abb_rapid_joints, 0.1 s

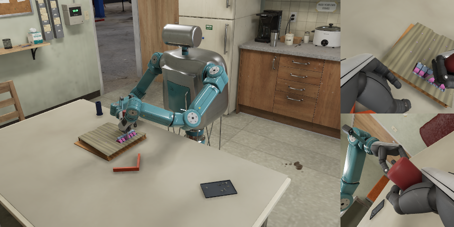R joints 26 30 -30 97 115 -54 12, 424 -39 165, -49 87 -4, 87 49 -7, 0, tips 35 65 102, 21 39 66, 6 39 65. L joints 65 12 -37 75 70 -99 34, 510 35 179, -66 -34 -68, -74 44 50, 14, tips 15 -26 124, 15 -68 125, 7 -44 74. Torso joints 268. Base. Camera 1231 1204 899, -58 -69 -43, -75 66 -3
T_ROB_R: MoveAbsJ [25.7,30.4,-29.6,96.8,115.0,-54.5,12.2], vmax, fine, tool0;
T_ROB_R: g_MoveTo 0.0;
T_ROB_R: Set_thumb [34.8,65.3,101.9];
T_ROB_R: Set_index [20.5,38.8,66.3];
T_ROB_R: Set_middle [5.9,38.6,65.4];
T_ROB_L: MoveAbsJ [64.6,12.5,-36.6,75.0,69.9,-98.6,34.2], vmax, fine, tool0;
T_ROB_L: g_MoveTo 14.4;
T_ROB_L: Set_thumb [15.0,-26.2,124.3];
T_ROB_L: Set_index [15.1,-67.7,124.9];
T_ROB_L: Set_middle [6.5,-43.6,74.0];
Set_torso [268.5];
Set_base [0.0,0.0,0.0];

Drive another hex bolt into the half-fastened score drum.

T_ROB_R: MoveAbsJ [25.4,30.1,-29.4,96.2,115.6,-54.8,11.8], vmax, fine, tool0;
T_ROB_R: Set_thumb [33.8,67.2,100.2];
T_ROB_R: Set_index [21.8,47.8,57.2];
T_ROB_R: Set_middle [6.0,46.5,58.1];
T_ROB_L: MoveAbsJ [64.6,12.5,-36.6,74.9,69.9,-98.6,34.2], vmax, fine, tool0;
T_ROB_L: g_MoveTo 14.2;
T_ROB_L: Set_thumb [15.2,-26.7,124.3];
T_ROB_L: Set_index [15.1,-67.6,124.9];
T_ROB_L: Set_middle [6.5,-43.6,74.1];
Set_base [0.0,0.1,0.0];
